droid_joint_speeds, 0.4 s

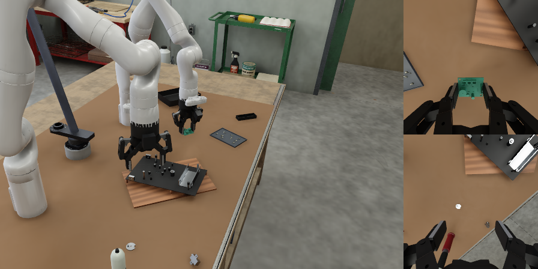R joints 18 15 10 100 -3 65 123, 450 -260 251, 0 0 -100, 76 65 0, 85. L joints 23 24 5 120 -4 36 24, 397 215 108, 1 0 -100, -63 -77 0, 45. Camera 830 -972 829, -25 82 -51, 94 33 6

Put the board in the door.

[0.00, 0.00, 0.00, 0.00, 0.00, 0.00, 0.00, 0.00, 0.33, 0.14, -0.28, -0.28, 0.21, 0.14, 0.20, 0.59]
